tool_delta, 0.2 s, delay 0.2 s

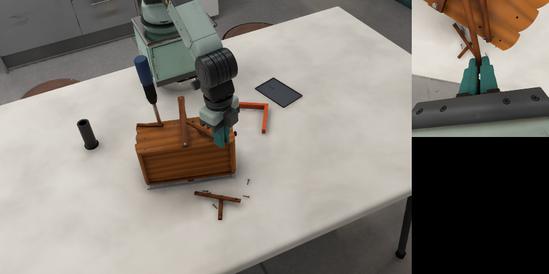R -15 722 712, 1 100 0, 67 0 75, 8. Camera 920, -5 70 71, 100 8 0

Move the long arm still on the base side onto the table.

R488538487503501495496
